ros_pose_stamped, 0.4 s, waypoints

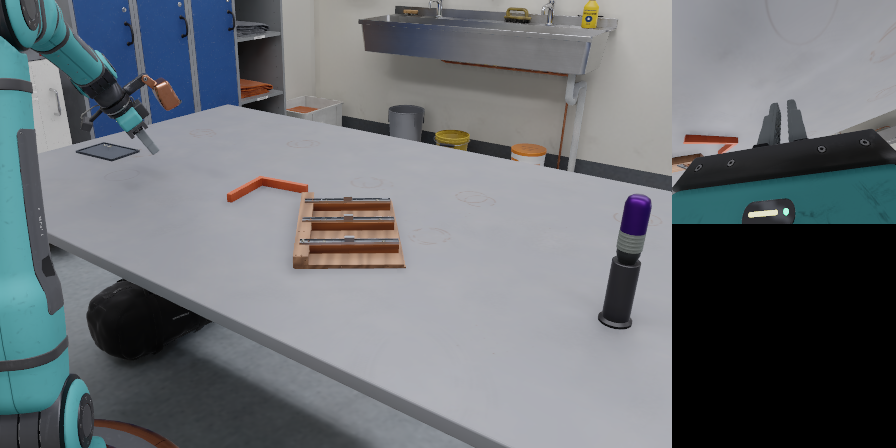R 462 623 77, 52 10 -85, 4 99 14, 11. Base. Camera 40 -858 526, 49 77 -41, 84 -54 -1
pose: {position: {x: 0.4624, y: 0.6232, z: 0.0767}, orientation: {x: 0.038, y: 0.961, z: 0.062, w: 0.266}}
gripper: {position: 0.0109}
base: {forward: 0.0000, left: 0.0000, turn_left: 0.000}

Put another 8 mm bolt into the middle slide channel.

pose: {position: {x: 0.4310, y: 0.7979, z: 0.0699}, orientation: {x: -0.032, y: 0.934, z: 0.058, w: 0.350}}
